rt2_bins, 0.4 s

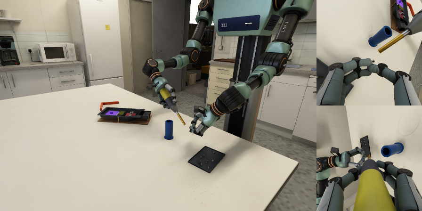R 545 -52 935, 1 75 -66, 0 -66 -75, 28, tips 0 -22 145, 12 23 146, -12 22 146. L 538 78 846, 13 -64 -76, -63 -64 43, 0, tips 0 5 129, 12 -3 130, -12 -2 129. Base. Camera 1102 528 1221, -59 -73 -35, -78 63 0

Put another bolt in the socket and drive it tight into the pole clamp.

0 129 133 123 128 128 128 229 128 128 128 128 128 128 128 128 128 131 118 118 126 133 133 255 128 128 128 128 128 128 128 128 128 128 128 128
